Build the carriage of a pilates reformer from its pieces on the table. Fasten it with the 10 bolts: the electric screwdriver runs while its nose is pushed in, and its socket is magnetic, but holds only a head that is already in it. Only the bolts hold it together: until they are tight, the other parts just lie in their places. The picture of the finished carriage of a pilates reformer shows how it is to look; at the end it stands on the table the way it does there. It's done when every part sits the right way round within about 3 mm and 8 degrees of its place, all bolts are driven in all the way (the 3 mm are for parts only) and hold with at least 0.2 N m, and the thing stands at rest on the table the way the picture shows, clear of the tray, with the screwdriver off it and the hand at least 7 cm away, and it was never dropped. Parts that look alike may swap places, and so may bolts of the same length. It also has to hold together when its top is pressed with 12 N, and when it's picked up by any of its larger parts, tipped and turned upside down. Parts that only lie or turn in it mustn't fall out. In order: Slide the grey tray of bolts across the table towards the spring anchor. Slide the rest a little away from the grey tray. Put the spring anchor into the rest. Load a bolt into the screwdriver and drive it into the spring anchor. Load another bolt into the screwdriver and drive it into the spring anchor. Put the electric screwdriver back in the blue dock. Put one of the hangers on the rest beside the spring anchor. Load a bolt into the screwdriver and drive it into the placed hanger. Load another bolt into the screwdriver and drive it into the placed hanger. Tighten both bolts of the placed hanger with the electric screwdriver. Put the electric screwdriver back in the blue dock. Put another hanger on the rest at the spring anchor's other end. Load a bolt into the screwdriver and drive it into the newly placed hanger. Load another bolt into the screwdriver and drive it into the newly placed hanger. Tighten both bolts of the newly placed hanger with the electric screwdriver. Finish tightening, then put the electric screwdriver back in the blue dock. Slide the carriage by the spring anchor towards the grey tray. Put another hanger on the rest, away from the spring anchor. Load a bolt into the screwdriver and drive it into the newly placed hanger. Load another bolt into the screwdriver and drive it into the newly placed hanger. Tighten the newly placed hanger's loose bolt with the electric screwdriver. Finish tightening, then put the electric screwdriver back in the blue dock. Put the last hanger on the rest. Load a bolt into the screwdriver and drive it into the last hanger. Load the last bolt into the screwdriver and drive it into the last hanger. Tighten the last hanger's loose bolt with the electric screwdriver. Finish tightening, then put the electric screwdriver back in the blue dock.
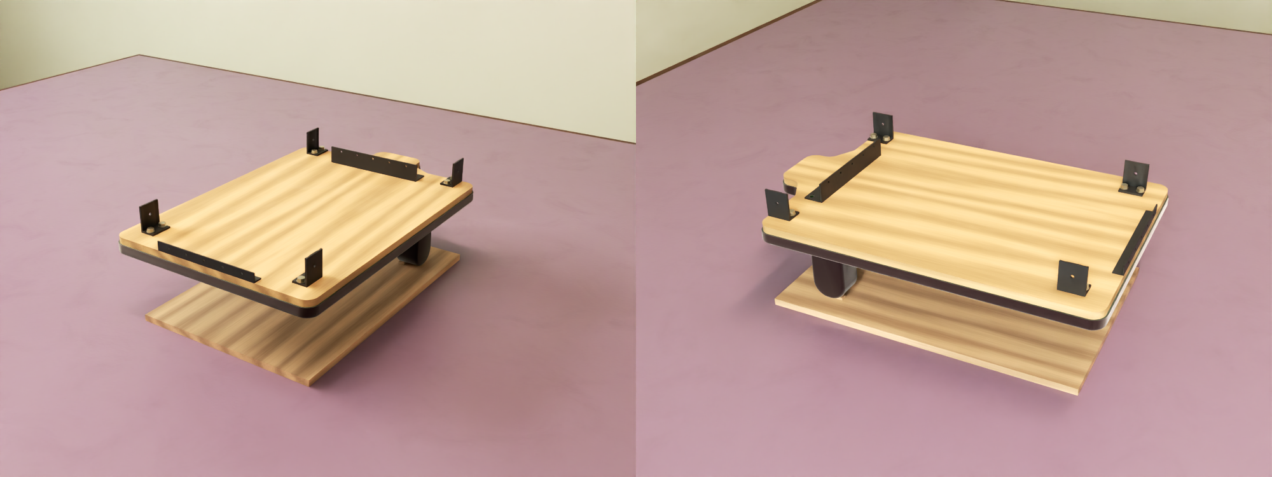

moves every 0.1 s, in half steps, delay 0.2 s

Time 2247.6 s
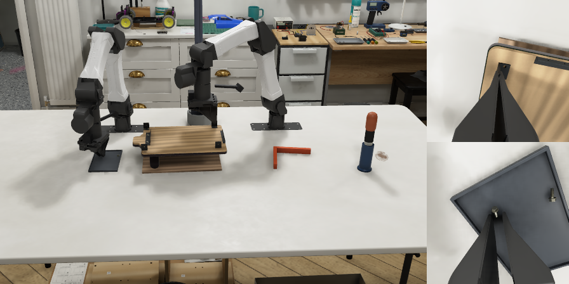C526 R399704642503600499597497475012 L495681665491600505516506401000

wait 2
R504490495495500499500
R506488499496500498503
R508488502498500497503
R510486506500500496497
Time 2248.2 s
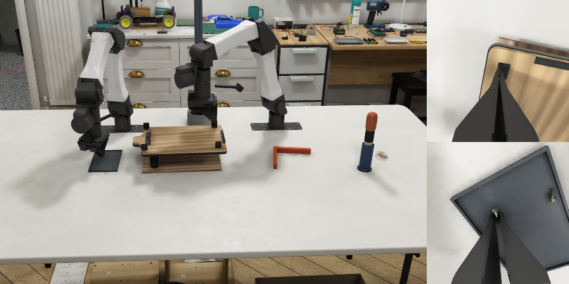C526 R399704642503600499597497475007 L495681665491600505516506401000

R511486507
R510486508500500496500
R510486508500500496500
R510492508501500495500
